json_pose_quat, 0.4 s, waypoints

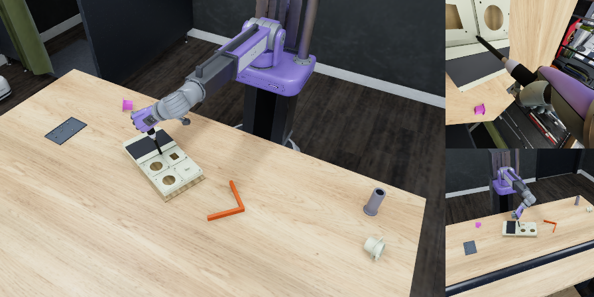R 695 -189 189, -55 -74 -39, 81 -35 -48, 0, tips 36 65 102, 19 31 74, 5 29 74, -8 26 70, -18 29 64. Base. Camera 1429 524 1021, -63 -33 -71, -47 88 1
{"arm": {"position": [0.695, -0.189, 0.189], "rotation": [0.107, 0.616, 0.560, -0.543], "gripper": 0.000, "thumb": [0.036, 0.065, 0.102], "index": [0.019, 0.031, 0.074], "middle": [0.005, 0.029, 0.074], "ring": [-0.008, 0.026, 0.070], "little": [-0.018, 0.029, 0.064]}, "base": [0.000, 0.000, 0.000]}

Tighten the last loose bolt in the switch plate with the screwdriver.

{"arm": {"position": [0.695, -0.189, 0.186], "rotation": [0.106, 0.617, 0.561, -0.541], "thumb": [0.033, 0.068, 0.101], "index": [0.020, 0.032, 0.057], "ring": [-0.008, 0.026, 0.069], "little": [-0.015, 0.030, 0.061]}}
